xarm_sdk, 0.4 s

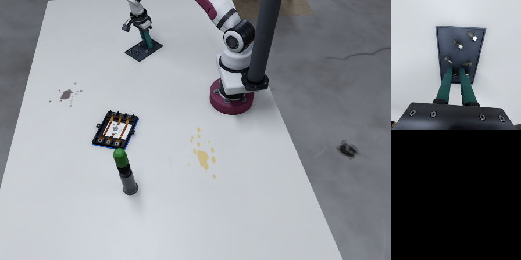R 302 -371 781, -12 -10 -99, 61 -79 1, 18. Camera 275 837 1661, -10 -61 -78, -99 15 1
arm.set_servo_cartesian([302.5, -370.9, 780.6, 179.6, 9.3, 37.5])
arm.set_gripper_position(191)

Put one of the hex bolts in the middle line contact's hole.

arm.set_servo_cartesian([302.5, -370.4, 780.1, 179.6, 9.3, 38.0])
arm.set_gripper_position(0)
